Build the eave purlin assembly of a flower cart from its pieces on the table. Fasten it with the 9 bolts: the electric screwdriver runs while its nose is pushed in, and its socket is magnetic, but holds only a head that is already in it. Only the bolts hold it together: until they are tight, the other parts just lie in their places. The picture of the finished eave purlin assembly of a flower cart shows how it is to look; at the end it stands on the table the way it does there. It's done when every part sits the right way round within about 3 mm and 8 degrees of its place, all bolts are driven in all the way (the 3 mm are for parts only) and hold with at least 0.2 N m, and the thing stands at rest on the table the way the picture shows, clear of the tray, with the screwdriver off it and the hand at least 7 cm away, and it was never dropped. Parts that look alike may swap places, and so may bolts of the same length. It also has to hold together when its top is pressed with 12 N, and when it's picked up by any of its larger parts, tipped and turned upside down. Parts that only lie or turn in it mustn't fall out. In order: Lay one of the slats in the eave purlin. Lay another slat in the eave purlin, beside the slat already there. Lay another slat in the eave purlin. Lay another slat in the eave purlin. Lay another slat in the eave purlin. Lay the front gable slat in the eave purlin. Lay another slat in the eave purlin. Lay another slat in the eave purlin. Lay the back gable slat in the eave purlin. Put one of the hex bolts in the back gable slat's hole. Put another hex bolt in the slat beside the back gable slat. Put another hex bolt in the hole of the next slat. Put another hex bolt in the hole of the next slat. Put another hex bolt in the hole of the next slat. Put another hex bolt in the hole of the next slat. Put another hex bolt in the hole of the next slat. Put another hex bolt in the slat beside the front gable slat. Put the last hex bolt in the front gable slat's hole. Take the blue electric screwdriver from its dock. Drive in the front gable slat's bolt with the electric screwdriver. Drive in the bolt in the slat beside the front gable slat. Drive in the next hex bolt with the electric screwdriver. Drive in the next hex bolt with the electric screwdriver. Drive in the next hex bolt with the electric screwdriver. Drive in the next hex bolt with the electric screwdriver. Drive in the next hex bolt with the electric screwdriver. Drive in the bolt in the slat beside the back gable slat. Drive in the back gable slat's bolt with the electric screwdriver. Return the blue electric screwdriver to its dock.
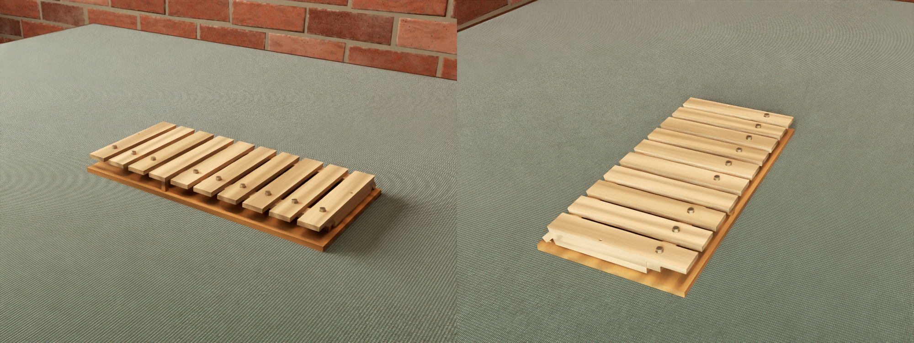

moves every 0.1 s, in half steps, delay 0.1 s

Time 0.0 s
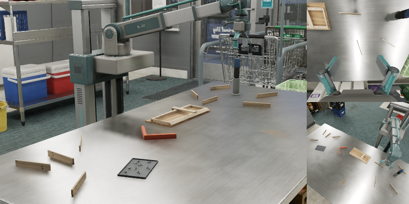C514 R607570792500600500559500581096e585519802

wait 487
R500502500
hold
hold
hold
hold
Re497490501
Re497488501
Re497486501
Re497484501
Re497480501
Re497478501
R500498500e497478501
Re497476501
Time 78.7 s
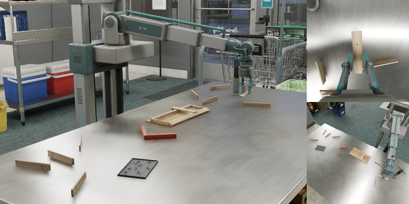C514 R617629801504600504586499448023e592567808

R379492419500444496500
R380492422500444496500
R380496422500446496500
R381500425500446496500
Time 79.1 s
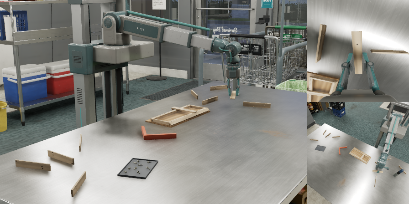C514 R598627788505600506597496477023e573566797

R382502427498446495500
R382498427498444495500
R381496425499444493500
R378494421499446493500
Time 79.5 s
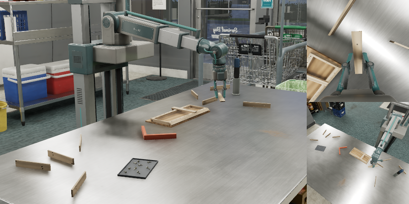C514 R579627776507600507600493507023e555566786

R377496418499446493500
R375498418499446493500
R377500418496444494500
R381500420496444494500
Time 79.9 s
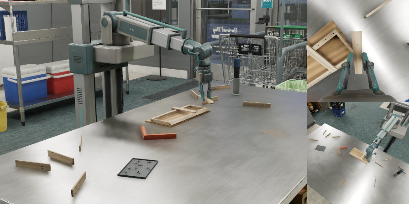C514 R559627763509599510592488536023e537565775

R385502425496446494500
R393506428497450492500
R402512437499456493500
R416516448498464495500
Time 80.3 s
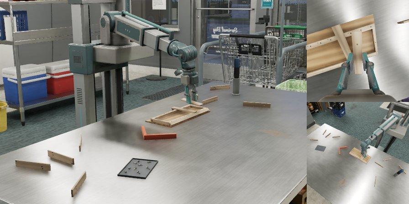C514 R540627751510599511577486562023e520566764

R437518465497472496500
R459516478498482499500
R478512490498488499500
hold
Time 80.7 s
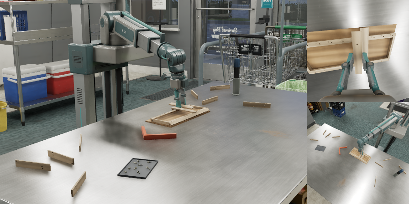C514 R529630744511599512564484575023e510568758

R498504499500498500500
hold
hold
R500500500
hold
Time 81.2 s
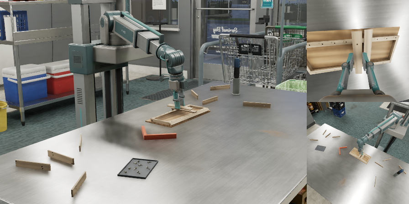C514 R527630743510599512563484576023e509569757

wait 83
R500502500
R502510501
R504516502
R504522502
R502522501
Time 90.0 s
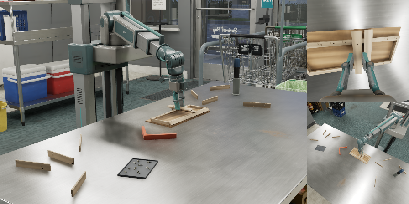C514 R528632743510599512563484576023e509570757

R502518501
R502514501
hold
R500506500
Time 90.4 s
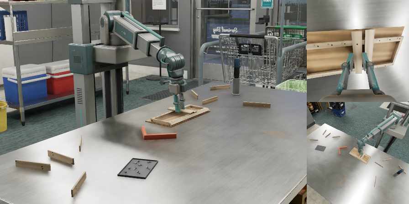C514 R528635743510599512563484576023e510572757

hold
hold
R500502500
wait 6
R500502500500500500514
R500502500500500500506
hold
hold
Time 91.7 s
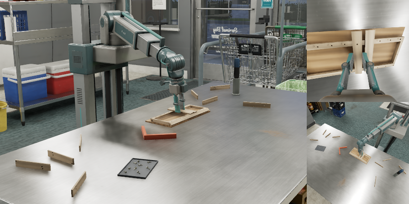C514 R528635744510599512563484576024e510573757

hold
hold
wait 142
R500494500
R500484500
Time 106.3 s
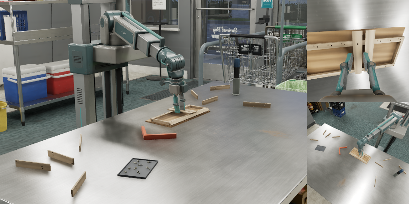C514 R528636744510599512563484576029e510573757

R504478495497500501479
R515484487494500504500
R526492479492502507500
R531500473489502508500
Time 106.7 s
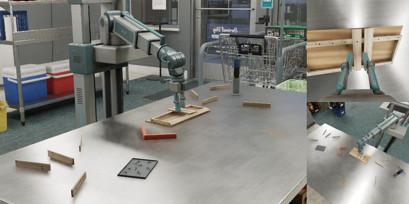C514 R529633743509599510563486577021e510571757

R534500472489502508500
R535502473488502510500
R537502474488502510500
R536502475489502510500
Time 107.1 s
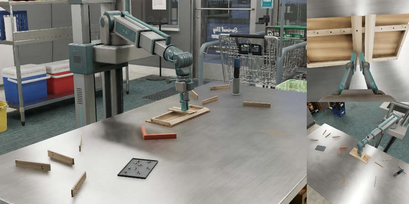C514 R534633738504600505564494576006e517570756

R529502481
R517502488494500504500
R507502495
hold
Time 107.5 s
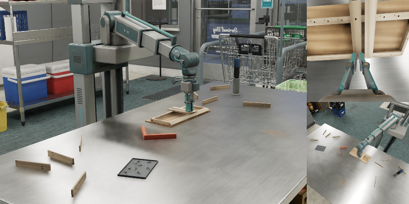C514 R539633735500600500565500576006e524571755

hold
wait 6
R498502499
R498504499
R500504500
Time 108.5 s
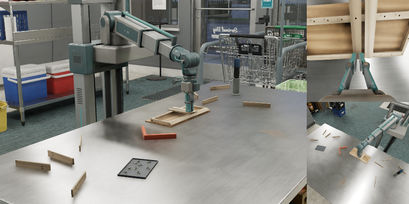C514 R539633735500600499565500576006e524571755

R500504500
R500504500
R500504500
R498504499
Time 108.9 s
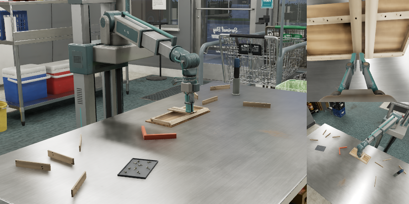C514 R539634735500600499565500576006e524571755

R500504500
hold
hold
R500500500
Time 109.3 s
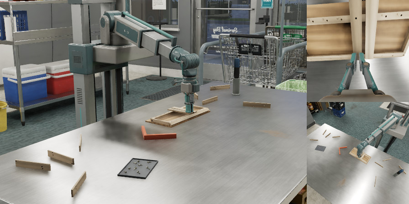C514 R539635735500600499565500576006e524572755

hold
hold
hold
hold
hold
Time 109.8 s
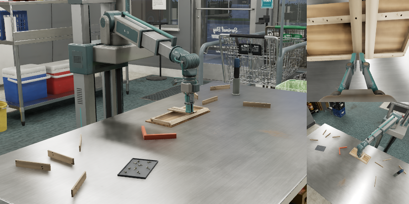C514 R539634735500600499565500576006e524572755

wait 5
R500502500
R501502503
R501504503
hold
R501502503
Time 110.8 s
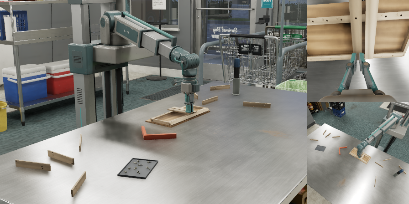C514 R539635735500600499565500576006e524572755

R501502503
hold
R503502504
hold
hold
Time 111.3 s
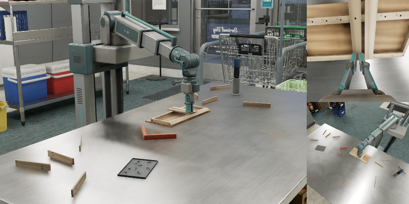C514 R539635735500600499565500576006e524572756

hold
R500500500
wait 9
R500496500
R500490500500500500523
R500486500
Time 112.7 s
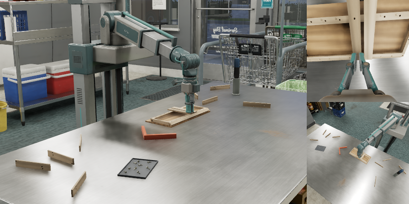C514 R539635736500600499565500576006e525572756

R500486500
hold
hold
R500498500
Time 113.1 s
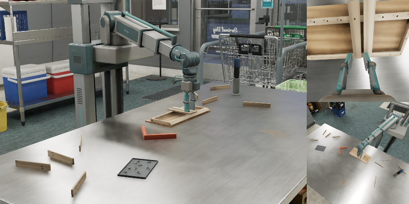C514 R539633736500600499565500576029e525570756

hold
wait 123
R499500502
R500490509500494500500
R502476519500486500500
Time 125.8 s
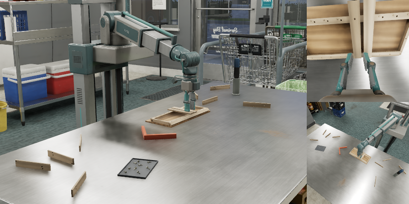C514 R539632736500600499565500576029e525570756

R505464545500468500500
R510458571500448500500
R515460598500432500500
R519466612500422500504
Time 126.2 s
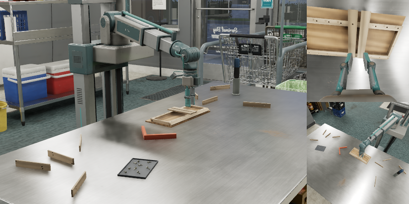C514 R540627743500600499549500587029e525566761

R520476619500418500500
R520482619500416500500
R521488617500416500500
R522490615502418501500
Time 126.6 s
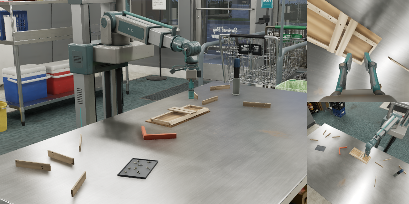C514 R543623762500600499506501600034e526562778

R522492615502418501500
R519492618502418501500
R518496620500416500500
R516500619500416500500
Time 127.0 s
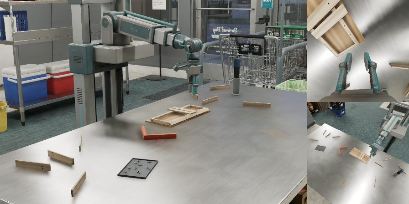C514 R547622781500600499461500592033e528560795

R517504617501416498500
R514506618503416499500
R516506619503416499500
R517508621502416501500
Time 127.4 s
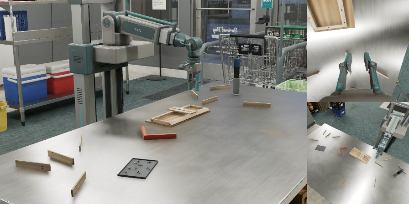C514 R549622800500600499423501564033e529560811

R519510621500418500500
R520512619500418500500
R520514610501422498500
R520512601503430499500
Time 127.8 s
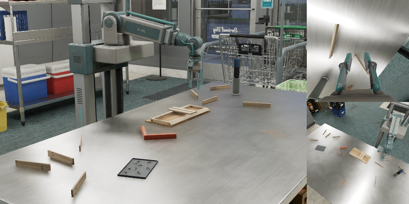C514 R552624819500600499403500523033e530561828

R515514583503440499500
R512514568502452501500
R507516546500468500500
R502516528500480500500
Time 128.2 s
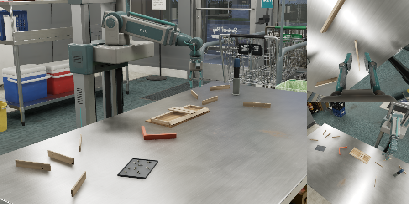C514 R555626833500600500401500490033e532563839

R500512513
hold
hold
hold
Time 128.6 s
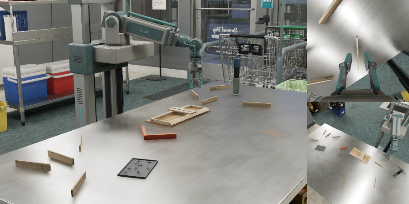C514 R555628835500600500401500484033e532564842

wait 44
R500500500500500500483
R501504507
R500508513
R499514520
R498518521
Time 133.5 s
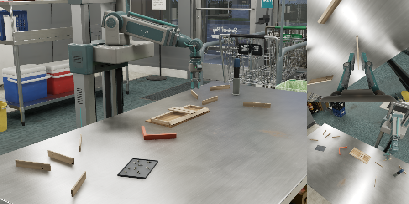C514 R555628836500600500401500484016e532565843

R500522522
R499524520
R501528512
R502530505
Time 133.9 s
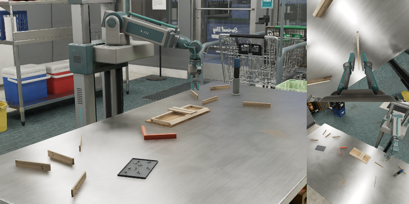C514 R555632840500600499401500484016e532567845

R504532502
R506530501
R508520502
R511512501
